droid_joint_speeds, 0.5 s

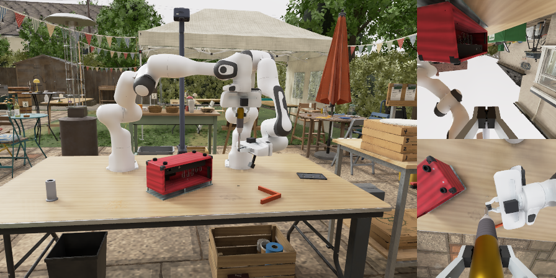R joints 27 43 56 66 -34 87 -110, 409 262 1131, -3 0 -100, -11 99 0, 34. L joints -40 4 19 163 88 86 13, 402 273 952, 34 -94 -5, 94 34 0, 2. Camera 1767 -82 1281, -97 14 -19, 13 99 2

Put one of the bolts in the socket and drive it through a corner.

[-0.01, 0.00, 0.00, 0.02, 0.00, -0.02, 0.00, 0.70, 0.00, 0.00, 0.00, 0.00, 0.00, 0.00, 0.00, 0.94]
